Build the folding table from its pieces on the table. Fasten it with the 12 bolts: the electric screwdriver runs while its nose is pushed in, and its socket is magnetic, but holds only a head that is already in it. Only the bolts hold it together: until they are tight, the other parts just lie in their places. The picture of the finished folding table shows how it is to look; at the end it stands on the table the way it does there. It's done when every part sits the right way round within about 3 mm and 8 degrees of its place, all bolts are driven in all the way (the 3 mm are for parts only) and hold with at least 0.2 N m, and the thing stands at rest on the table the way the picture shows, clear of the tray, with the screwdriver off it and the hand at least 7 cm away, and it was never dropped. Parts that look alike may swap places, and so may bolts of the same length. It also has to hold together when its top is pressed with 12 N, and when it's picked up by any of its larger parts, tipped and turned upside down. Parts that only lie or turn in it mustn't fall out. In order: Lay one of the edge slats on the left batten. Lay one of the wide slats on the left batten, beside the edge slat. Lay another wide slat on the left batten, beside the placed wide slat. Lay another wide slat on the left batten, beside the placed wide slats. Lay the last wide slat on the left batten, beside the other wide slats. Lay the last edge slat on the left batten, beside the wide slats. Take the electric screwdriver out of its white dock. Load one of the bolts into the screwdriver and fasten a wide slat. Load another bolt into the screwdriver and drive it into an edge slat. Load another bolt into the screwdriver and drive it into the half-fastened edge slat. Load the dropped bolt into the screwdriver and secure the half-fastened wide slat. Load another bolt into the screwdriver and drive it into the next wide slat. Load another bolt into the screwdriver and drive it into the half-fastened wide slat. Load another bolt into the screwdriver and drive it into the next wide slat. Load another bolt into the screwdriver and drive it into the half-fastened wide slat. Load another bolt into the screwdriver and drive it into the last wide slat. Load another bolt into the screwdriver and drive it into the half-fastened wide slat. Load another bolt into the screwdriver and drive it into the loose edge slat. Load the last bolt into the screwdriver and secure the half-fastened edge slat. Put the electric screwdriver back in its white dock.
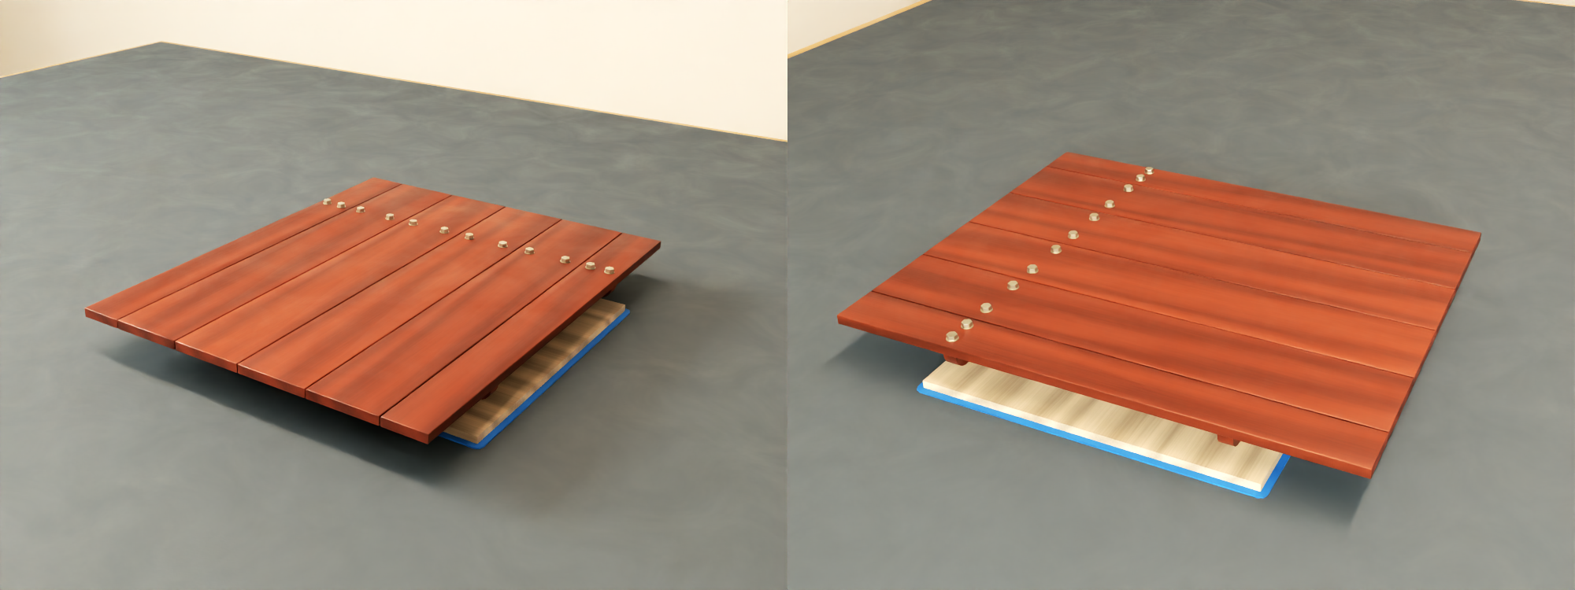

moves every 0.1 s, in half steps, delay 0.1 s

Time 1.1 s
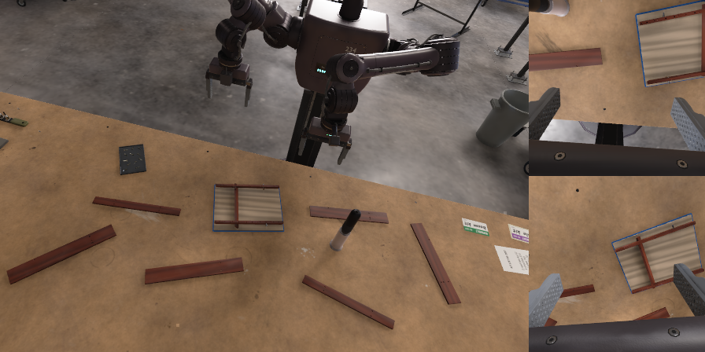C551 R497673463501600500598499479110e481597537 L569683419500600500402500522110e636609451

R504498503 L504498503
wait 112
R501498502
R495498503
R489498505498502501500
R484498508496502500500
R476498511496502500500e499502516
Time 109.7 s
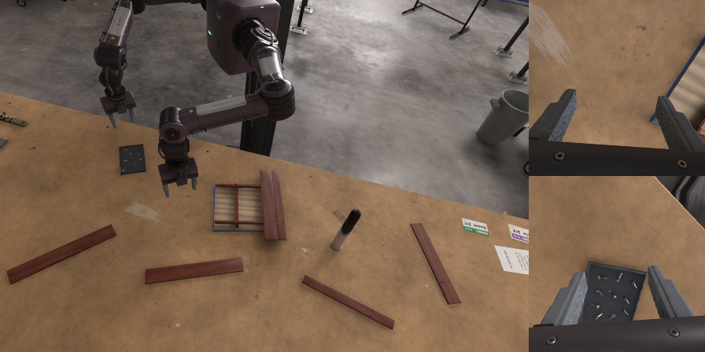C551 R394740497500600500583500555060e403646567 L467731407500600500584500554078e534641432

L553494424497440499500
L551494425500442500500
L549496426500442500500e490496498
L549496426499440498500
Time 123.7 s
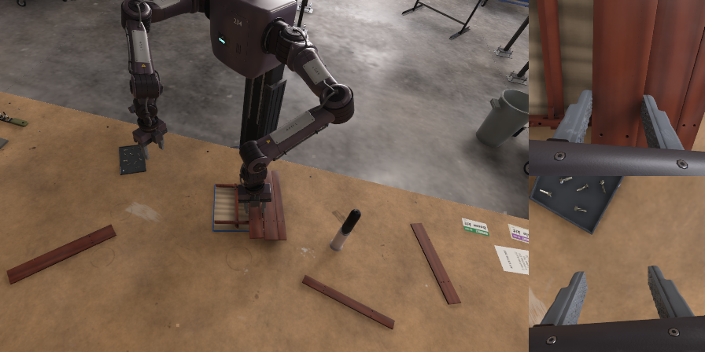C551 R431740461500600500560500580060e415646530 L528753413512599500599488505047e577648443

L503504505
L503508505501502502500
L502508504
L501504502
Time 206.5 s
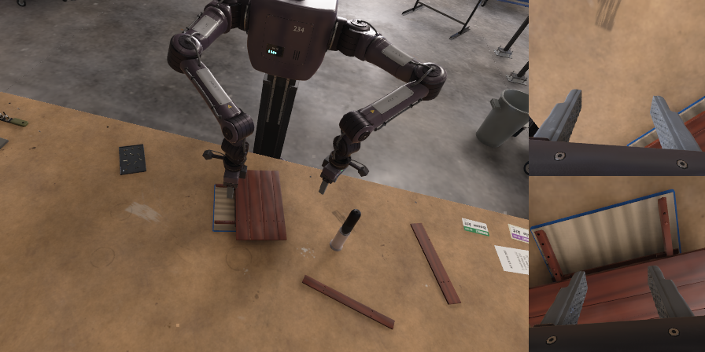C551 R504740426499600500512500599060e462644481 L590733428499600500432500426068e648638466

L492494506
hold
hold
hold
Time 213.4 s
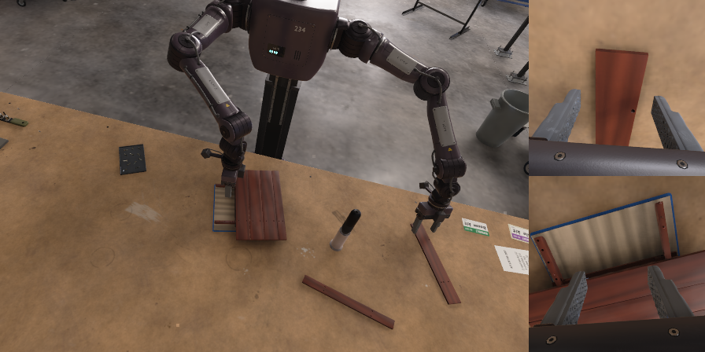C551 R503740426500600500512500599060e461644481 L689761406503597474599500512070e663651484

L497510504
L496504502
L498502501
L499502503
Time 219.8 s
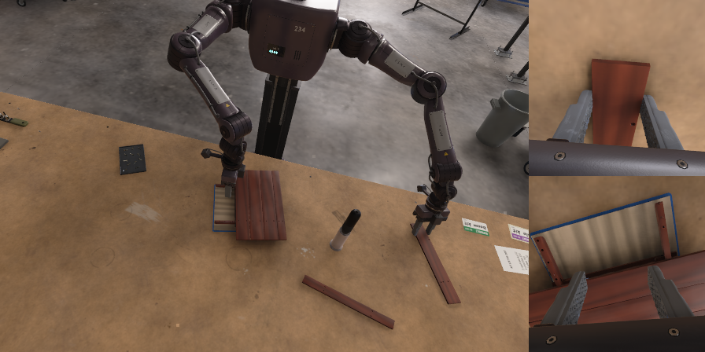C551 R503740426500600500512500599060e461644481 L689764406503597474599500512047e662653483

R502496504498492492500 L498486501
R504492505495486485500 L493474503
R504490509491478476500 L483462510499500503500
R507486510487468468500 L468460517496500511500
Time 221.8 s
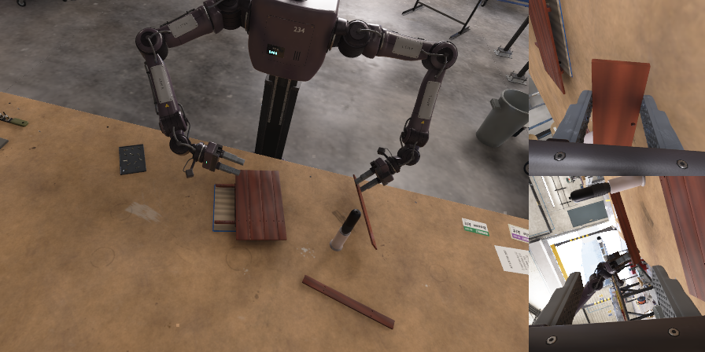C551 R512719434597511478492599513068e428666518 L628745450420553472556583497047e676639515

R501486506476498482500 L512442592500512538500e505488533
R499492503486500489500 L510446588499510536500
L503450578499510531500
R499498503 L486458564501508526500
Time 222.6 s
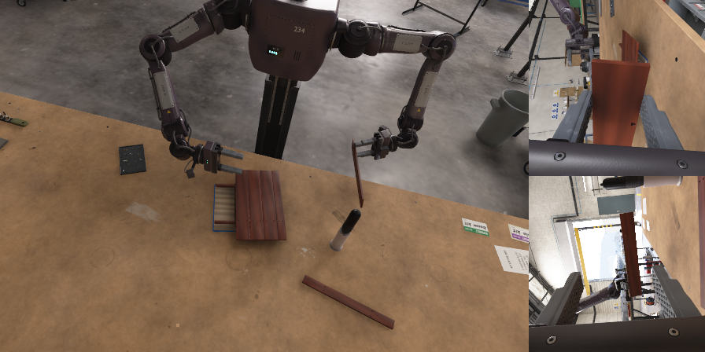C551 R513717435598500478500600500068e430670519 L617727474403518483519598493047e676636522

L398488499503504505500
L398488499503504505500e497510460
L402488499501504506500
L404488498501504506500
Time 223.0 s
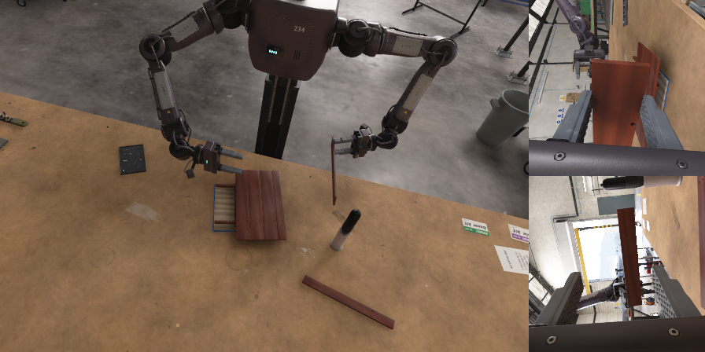C551 R513717435598500478500600501068e430669519 L592724474402512487513599495047e676639515

L402486497503504505500
L399486497503502505500
L400488498501502506500
L398486499501504506500
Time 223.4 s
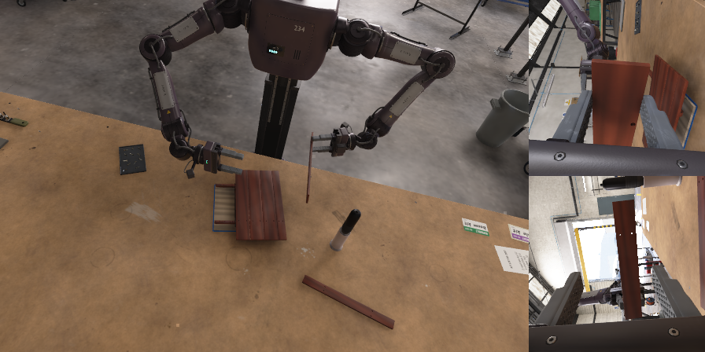C551 R513717435598500478500600501068e430669519 L572722473401508489509600496047e673646505

L395486498503504505500
L397486497503504505500
L403486495503504505500
L409486494503502505500e458544438
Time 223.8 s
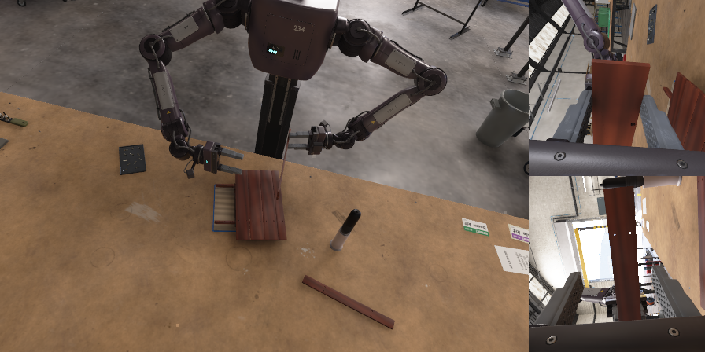C551 R513717435598500478500600501068e430669519 L549719471400504493504600499047e667656492

L415488498501502506500
L428490498500502504500
L451490499501502502500
L474494501501502502500
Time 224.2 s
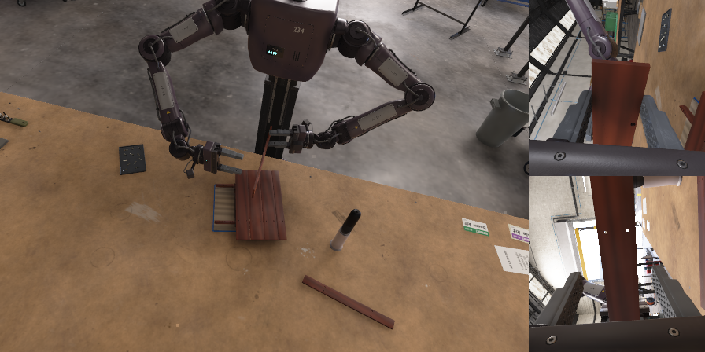C551 R512717435598500478501600501068e430670519 L532717470400501495501600500047e659663482

L492496502
hold
hold
hold
hold
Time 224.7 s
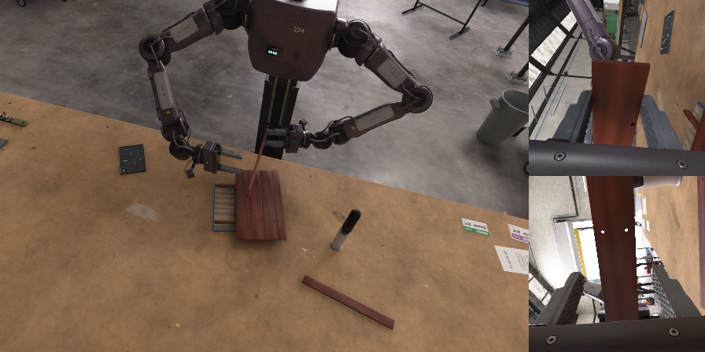C551 R512717435598500478500600501068e430670519 L532716470400500495500600500047e658664481

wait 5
R501498502
R507498501
R515498499
R525498497500498500500
R532498494
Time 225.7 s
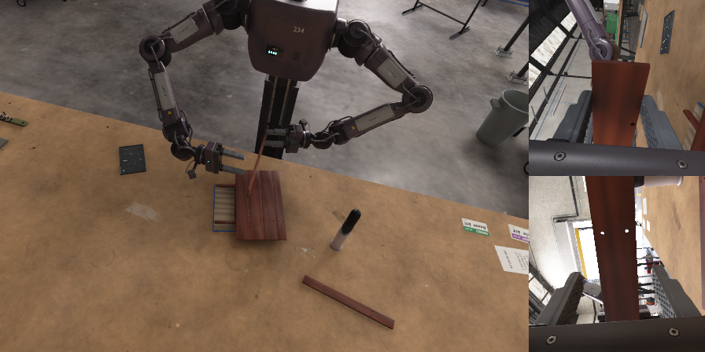C551 R517717434598500479501600501068e431670517 L532716470400500495500600500047e658664481

R536498492501498502500
R537498494
R530500497500498500500
R520500500
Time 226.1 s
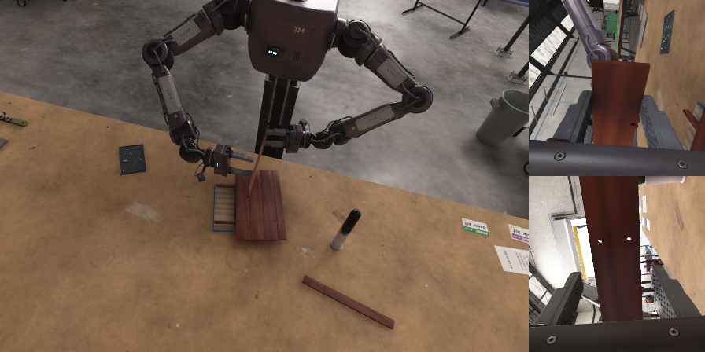C551 R524717432598500480500600501068e434671514 L532717470400500495500600500047e658664481

R512498501
R505498502
hold
R501498502500500500473
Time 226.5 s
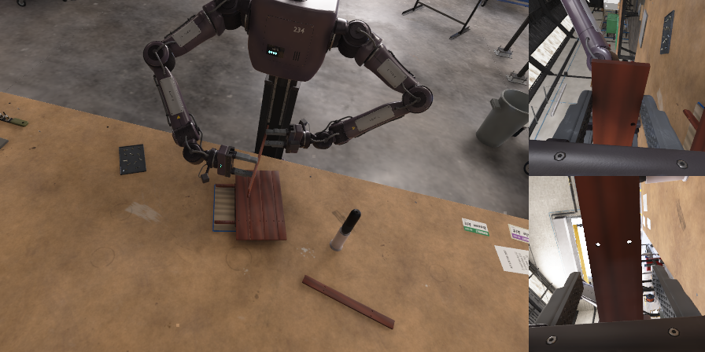C551 R525717432598500480500600501068e434672513 L532716470400500495500600500047e658664481

hold
hold
hold
hold
hold
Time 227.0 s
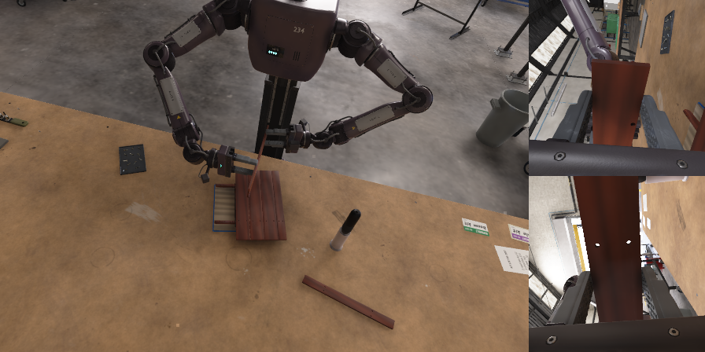C551 R525717432598500480500600501047e434672513 L532716470400500495500600500047e658664481

hold
R499498503498500501493
hold
hold
R499500503500500500500
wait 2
R501498502
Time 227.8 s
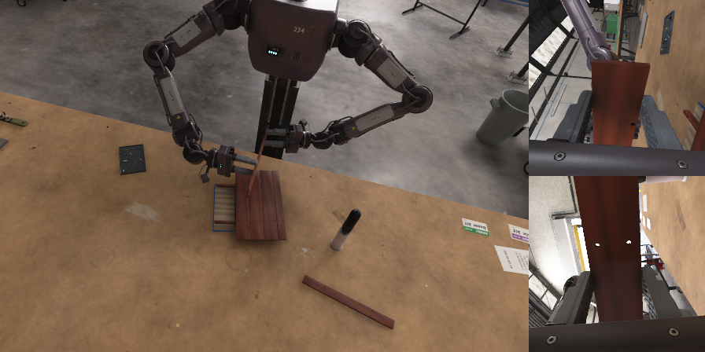C551 R525717432598500480500600501047e434672513 L532716470400500495500600500047e658664481

hold
hold
hold
L499500503500500500521
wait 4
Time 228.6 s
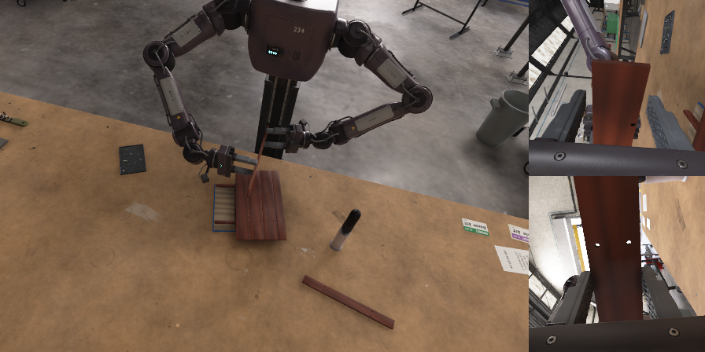C551 R525717432598500480500600501047e434672513 L532717470400500495500600500068e658664481

L501498502
L504498503
L512498503
L521498503
L535498504
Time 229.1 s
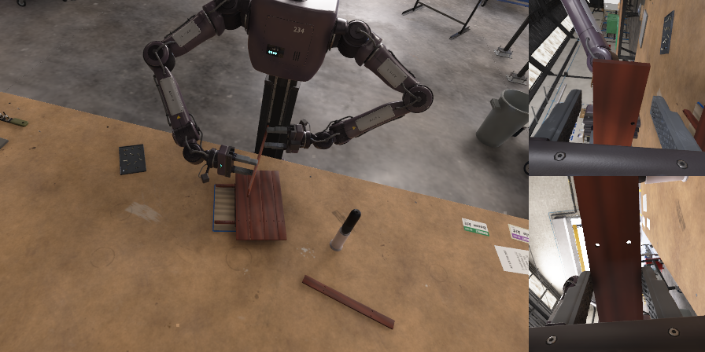C551 R525717432598500480500600501047e434672513 L535716471400500495500600500068e659663483

L539500504
L532500503
L521500503
hold
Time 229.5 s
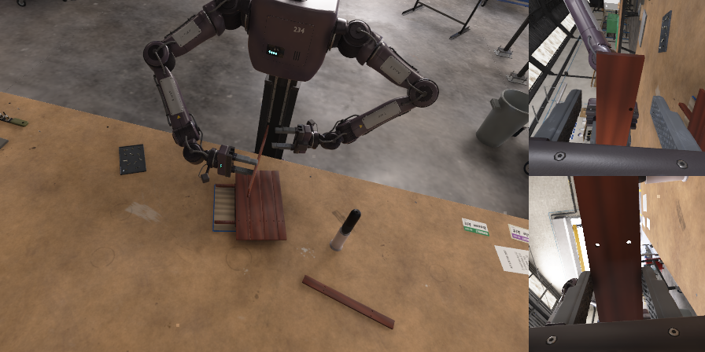C551 R525717432598500480500600501047e434672513 L541717471400500495500600500068e663659487

hold
hold
hold
hold
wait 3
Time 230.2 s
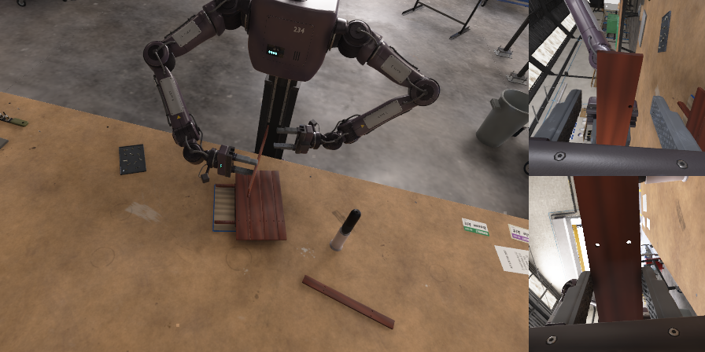C551 R525717432598500480500600501047e434672513 L542717471400500495500600500068e663659487

hold
L502498504
R497502499500500504500 L512498501
R496508495500500513500 L524500500499500498500
R491520486500498529500 L538504491500500487500
R487530482502496541500 L551508481502500475500
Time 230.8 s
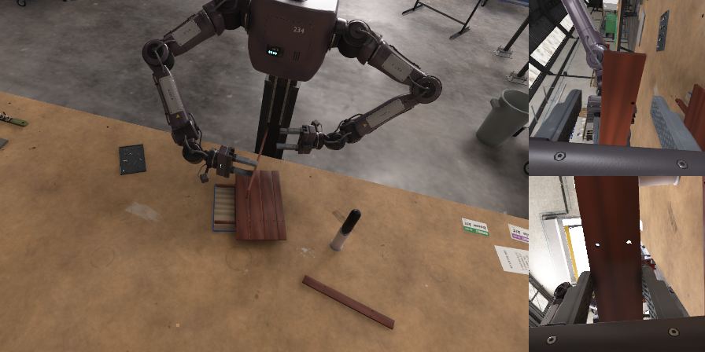C551 R524719431597511481489599501047e434668511 L547717470400505495505600500068e666656491

R482536475503496549500 L554514464502500462500
R479540474504496556500e516430450 L552522451502500448500
R474542472504494560500 L551524448503500441500
R469542472503492563500 L552524445502502437500
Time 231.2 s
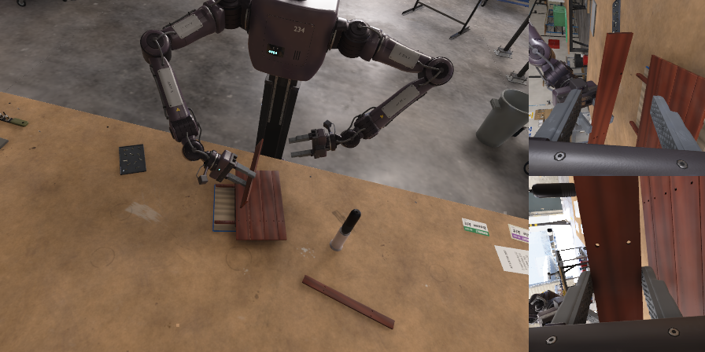C551 R518730423582555486445583502047e437653500 L560722458411545495545589503068e672645499

R468540473504492560500 L551524448502502437500
R468536475505492557500 L551520448502500439500
R469536477507492557500 L552520447502500439500
R469534477506492555500 L553520444503500437500e461488421
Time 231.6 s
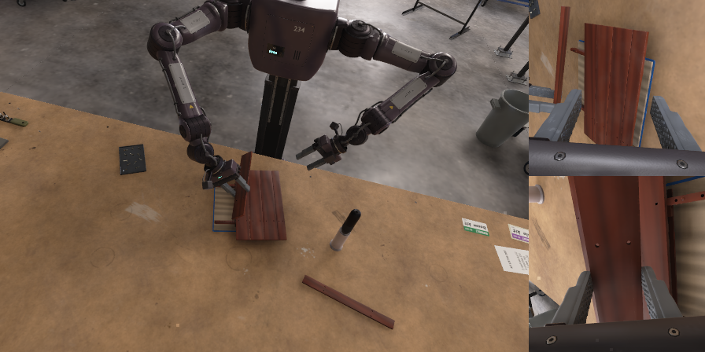C551 R512738418556583492417556500047e449641488 L571727447436577496577564503068e670643494

R468534475507490557500 L555518443503500437500
R468534475507490557500e615504448 L556516445503500437500
R474532481506492546500 L554514450502500439500
R482532491506494532500e588538476 L548510456503502446500
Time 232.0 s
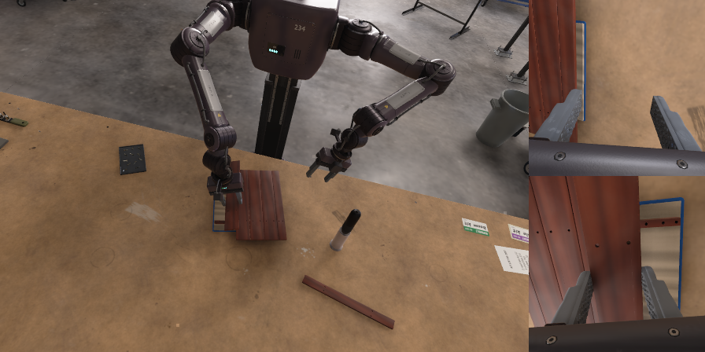C551 R505745412519598499402519496047e471640478 L584730434478598498597522505068e658640475

R490530498503496521500 L533506471503502459500e435484438
R495528504501498511500e538544496 L519502484501500473500
R496520506 L508500494499500485500
R499516507
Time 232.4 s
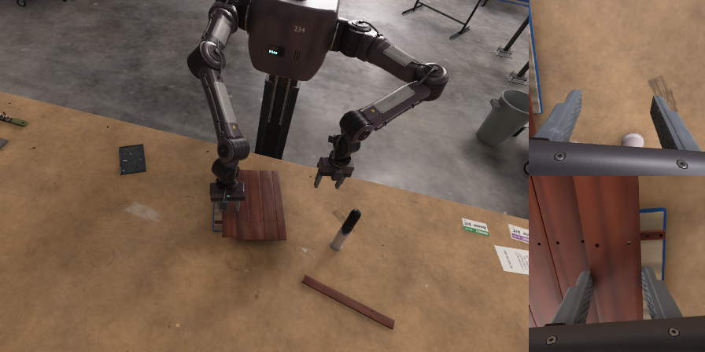C551 R504752411509600501401509494047e479647476 L590731429500600500600500504068e648637467

hold
hold
hold
R498498505
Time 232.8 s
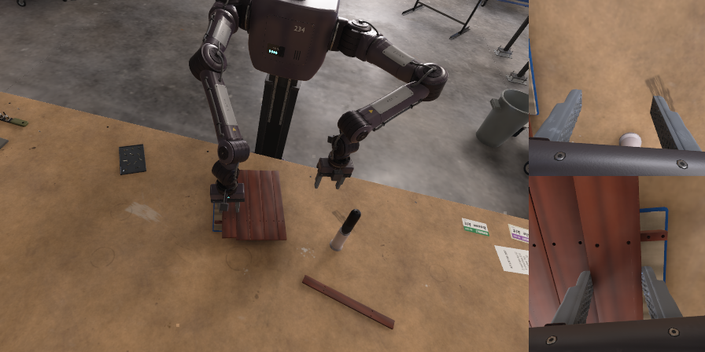C551 R504753411509600501401509494047e480648476 L590732429501600500600499504068e648637466

hold
L499498503
hold
hold
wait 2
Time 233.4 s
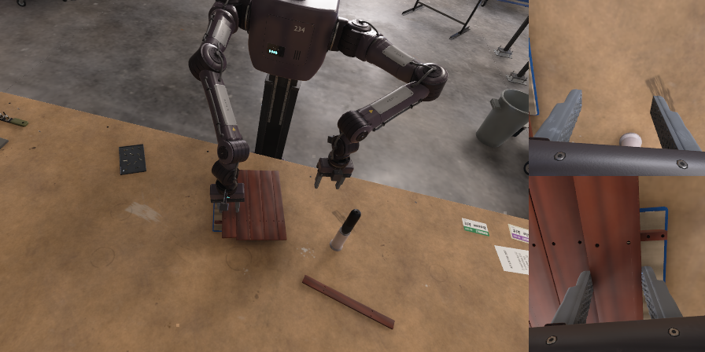C551 R504753411509600501401509494047e480648476 L590732429500600500600500504068e648637466

R498500505
R498504505
R498508505502502499500
R500510504
R498510505
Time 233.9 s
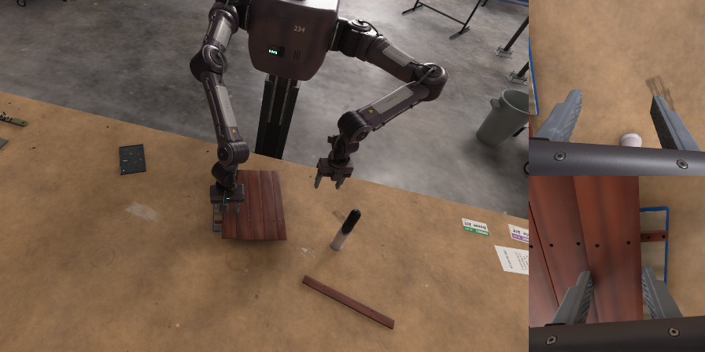C551 R504755411509600502401509495047e481650476 L590732429500600500600500504068e648637466

R498506505
R497502504
R498500505
hold
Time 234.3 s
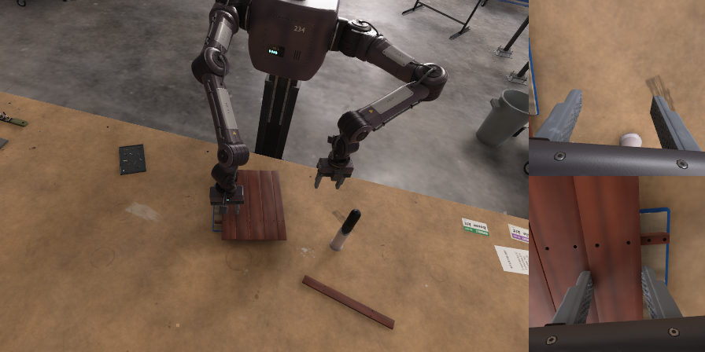C551 R504756411509600502401509495047e482651476 L590732429500600500600500504068e648637466

R498498505
hold
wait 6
R498498505498500501500
hold
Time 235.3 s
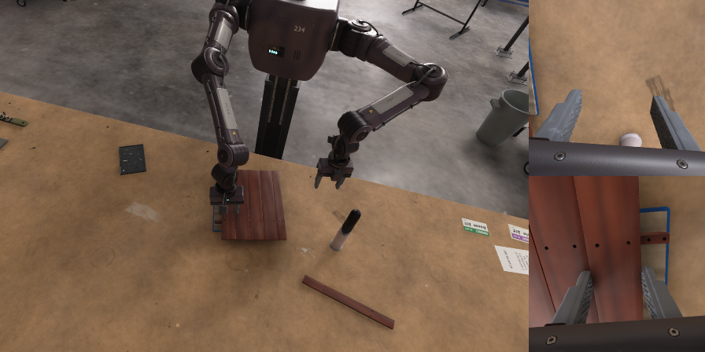C551 R504756411509600501401509495047e481650476 L590732429500600500600500504068e648637466

hold
hold
R498498505
hold
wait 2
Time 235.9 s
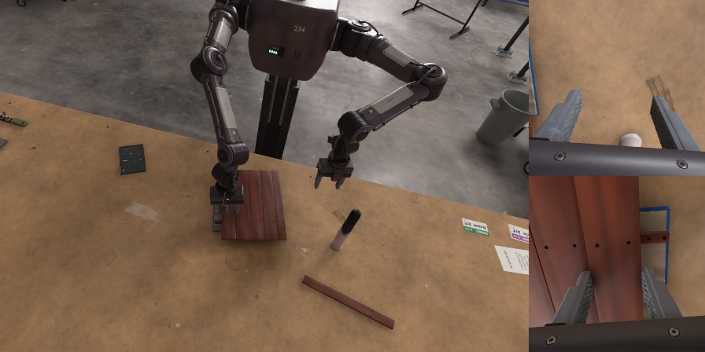C551 R504756411509600501401509495047e481650476 L590732429500600500600500504068e648637466

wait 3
R498498505500500500514
R498498505500500500513
hold
hold
R499496503
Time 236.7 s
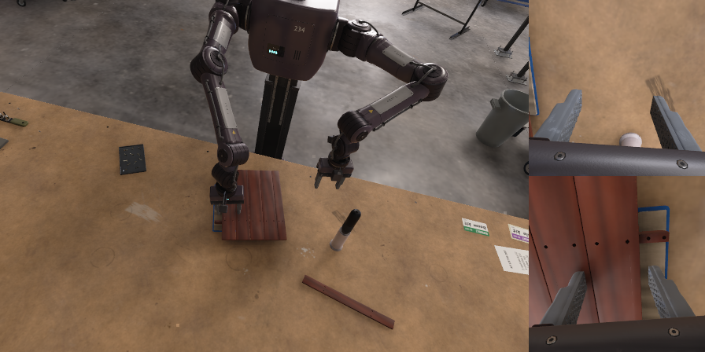C551 R504756412509600501401509495060e481650476 L590732429500600500600500504068e648637466

R499492503
R498484505500502500500
R497474508500512500500
R496468511500526500500
